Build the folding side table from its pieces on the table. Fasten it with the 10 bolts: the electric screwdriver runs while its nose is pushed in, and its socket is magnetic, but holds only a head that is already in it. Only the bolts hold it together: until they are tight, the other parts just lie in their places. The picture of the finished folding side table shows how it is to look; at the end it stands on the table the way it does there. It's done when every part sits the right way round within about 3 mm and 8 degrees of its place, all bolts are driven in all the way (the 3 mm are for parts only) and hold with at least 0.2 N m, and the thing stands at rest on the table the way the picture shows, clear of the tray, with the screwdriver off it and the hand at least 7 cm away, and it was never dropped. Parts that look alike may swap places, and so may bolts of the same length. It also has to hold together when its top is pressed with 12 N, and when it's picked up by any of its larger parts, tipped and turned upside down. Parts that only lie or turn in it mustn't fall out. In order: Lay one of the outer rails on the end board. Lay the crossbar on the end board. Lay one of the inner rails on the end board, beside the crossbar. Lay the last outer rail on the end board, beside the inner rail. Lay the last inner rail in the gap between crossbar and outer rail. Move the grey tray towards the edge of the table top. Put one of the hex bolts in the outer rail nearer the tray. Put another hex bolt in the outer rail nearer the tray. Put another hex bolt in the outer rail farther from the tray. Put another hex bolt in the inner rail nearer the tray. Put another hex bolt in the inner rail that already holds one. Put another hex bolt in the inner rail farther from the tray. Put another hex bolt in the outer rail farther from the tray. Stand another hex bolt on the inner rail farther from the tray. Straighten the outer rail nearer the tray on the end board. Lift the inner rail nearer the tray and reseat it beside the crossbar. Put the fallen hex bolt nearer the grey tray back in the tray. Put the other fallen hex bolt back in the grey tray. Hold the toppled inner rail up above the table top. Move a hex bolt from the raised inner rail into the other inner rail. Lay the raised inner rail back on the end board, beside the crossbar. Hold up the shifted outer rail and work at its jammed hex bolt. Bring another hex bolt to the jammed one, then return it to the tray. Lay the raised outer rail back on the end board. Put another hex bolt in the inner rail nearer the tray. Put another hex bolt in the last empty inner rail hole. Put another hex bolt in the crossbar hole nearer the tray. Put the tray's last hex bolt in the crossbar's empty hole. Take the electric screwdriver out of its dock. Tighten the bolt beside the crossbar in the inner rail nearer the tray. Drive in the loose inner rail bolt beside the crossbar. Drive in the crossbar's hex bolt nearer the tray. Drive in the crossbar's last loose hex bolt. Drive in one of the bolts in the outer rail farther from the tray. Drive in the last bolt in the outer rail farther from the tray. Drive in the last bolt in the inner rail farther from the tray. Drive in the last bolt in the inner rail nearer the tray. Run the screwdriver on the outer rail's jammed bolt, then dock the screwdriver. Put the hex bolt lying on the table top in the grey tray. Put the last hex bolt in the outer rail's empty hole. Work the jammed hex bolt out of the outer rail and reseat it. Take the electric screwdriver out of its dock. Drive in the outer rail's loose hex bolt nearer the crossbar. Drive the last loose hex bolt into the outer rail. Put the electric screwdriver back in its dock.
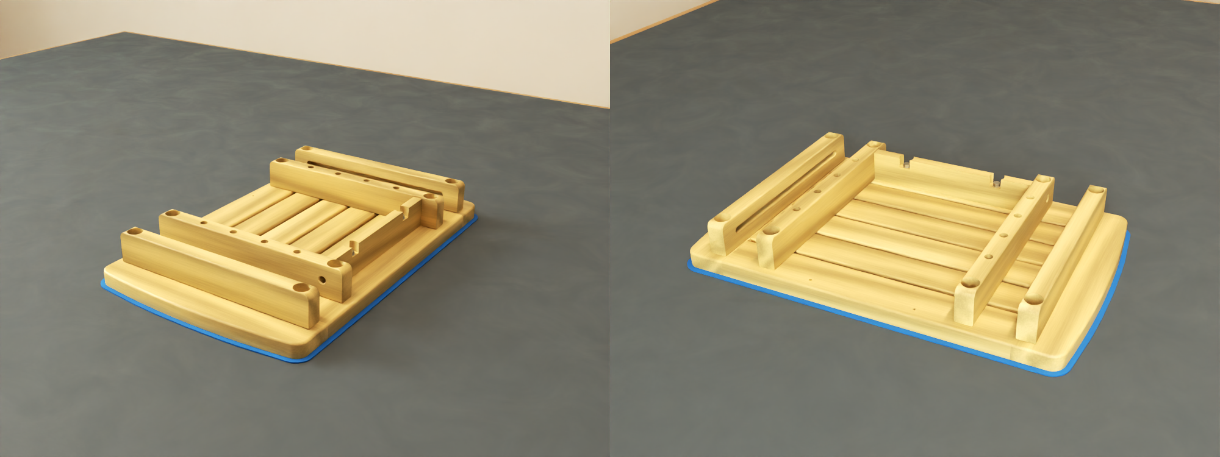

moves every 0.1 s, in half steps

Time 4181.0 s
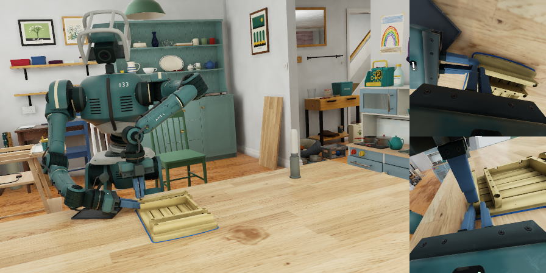C509 R437604555589532533534501406013e348572598 L437597556501600500591499542004e491507593

L498494499
R499514502
hold
hold
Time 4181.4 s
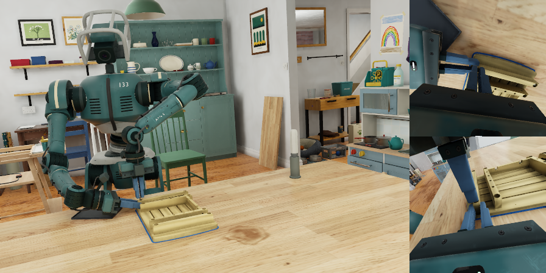C509 R437604555589532533534501406013e349572598 L437597556501600500591499542004e491507593

hold
hold
hold
hold
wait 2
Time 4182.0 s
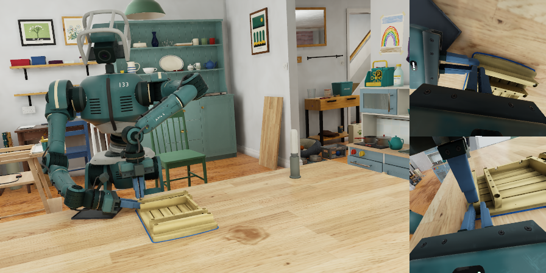C509 R437604555589532533534501406013e349572598 L437597556501600500591499542004e491507593

hold
hold
hold
R501500498500500500500 L501500498500500500500
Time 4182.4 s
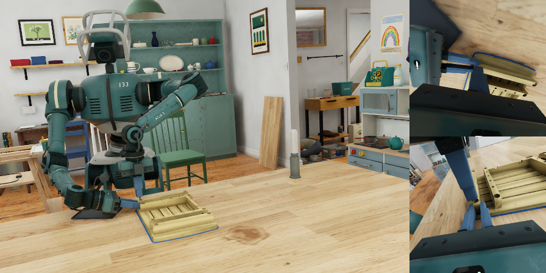C509 R437604555589532533534501406013e349572598 L437596556501600500591500542000e491507593

hold
L500500500
hold
hold
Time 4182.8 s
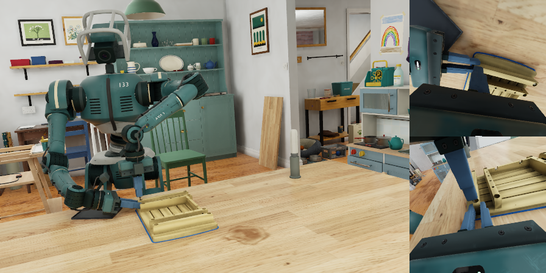C509 R437604555589532533534501406013e349572598 L437596556500600499591500542000e491506593

hold
hold
hold
hold
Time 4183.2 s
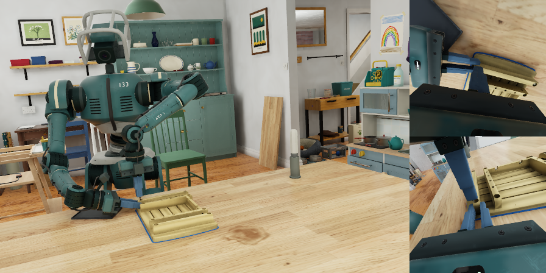C509 R437604555589532533534501406013e349572598 L437596556501600499591500542000e491506593

hold
hold
hold
hold
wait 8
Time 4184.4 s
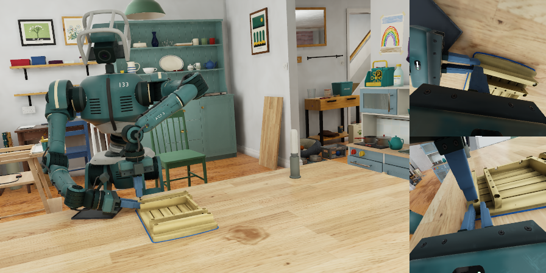C509 R437604555589532533534501406013e349572598 L437596556501600499591500542000e491506593

hold
hold
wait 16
L500500500500500500514
L500502503500500500510
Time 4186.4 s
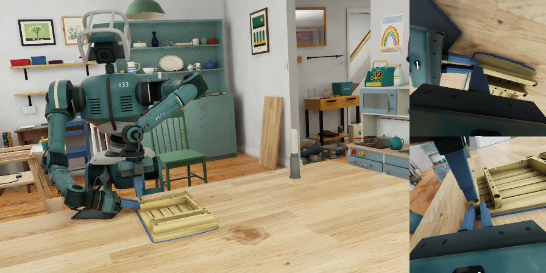C509 R437604555589532533534501406013e349572598 L437596556501600499591500542001e491506593

L502500504
L503494502
L502490501
L500490500
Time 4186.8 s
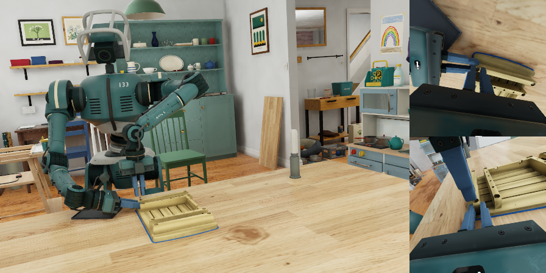C509 R437604555589532533534501406013e349572598 L437595556500600499591500542010e492506594

L501490498
L501492498
L500494500
hold
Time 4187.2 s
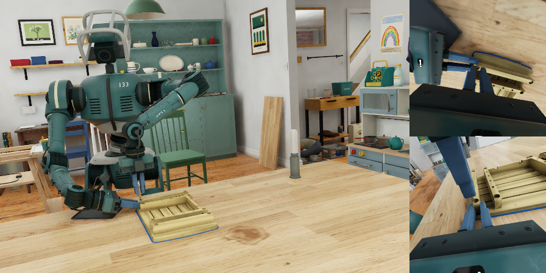C509 R437604555589532533534501406013e349572598 L437593556501600499591500542010e492505594

hold
hold
hold
hold
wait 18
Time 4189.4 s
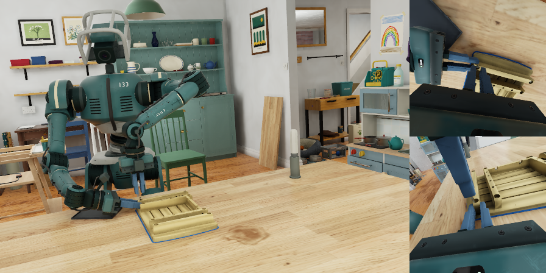C509 R437604555589532533534501406013e349572598 L437593556501600499591500542010e492505594

hold
hold
hold
hold
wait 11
